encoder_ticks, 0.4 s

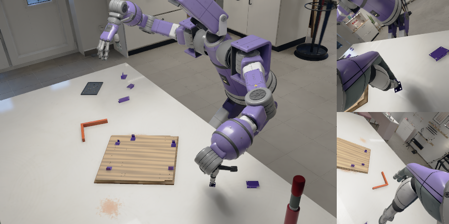R joints 113 78 -47 109 95 -86 7, 472 -328 316, 0 0 -100, 91 42 0, 96, tips 15 -12 123, 21 106 124, 4 106 125, -13 107 122. L joints 119 60 -106 55 128 -102 -135, 452 426 59, -3 -3 -100, 62 78 -4, 0, tips 15 -41 125, 16 -52 126, 6 -44 66, -10 -42 59. Torso joints 341. Base. Camera 1055 1163 983, -42 -72 -55, -84 54 -6
3334,2935,1518,3287,3134,1067,2127,96,15,-12,123,21,106,124,4,106,125,-13,107,122,3405,2730,837,2677,3500,889,509,0,15,-41,125,16,-52,126,6,-44,66,-10,-42,59,341,0,0,2048

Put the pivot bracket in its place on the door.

3334,2935,1518,3288,3134,1067,2127,96,15,-12,123,21,106,124,4,106,125,-13,107,122,3402,2739,867,2694,3546,956,672,0,15,-47,123,17,-46,124,6,-44,66,-10,-42,59,341,0,0,2048
